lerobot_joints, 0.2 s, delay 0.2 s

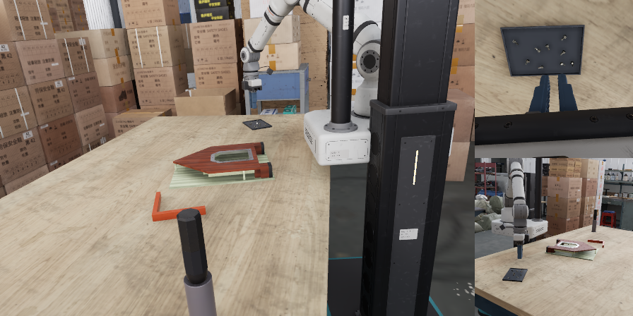R joints -37 50 81 0 49 105, 566 380 100, -1 0 -100, -93 -37 1, 11. Torso joints 503. Base. Camera -1004 390 427, 94 5 -34, 2 -100 -8
{"j1.pos": -36.9, "j2.pos": 50.1, "j3.pos": 81.4, "j4.pos": 0.2, "j5.pos": 48.5, "j6.pos": 104.7, "grip.pos": 10, "t1.pos": 502.6, "forward.pos": 0.0, "left.pos": 0.0, "turn_left.pos": 0.0}

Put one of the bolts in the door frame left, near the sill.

{"j1.pos": -34.1, "j2.pos": 52.5, "j3.pos": 78.8, "j4.pos": 0.0, "j5.pos": 48.9, "j6.pos": 105.6, "grip.pos": 10, "t1.pos": 502.6, "forward.pos": -0.1, "left.pos": 0.0, "turn_left.pos": 0.0}
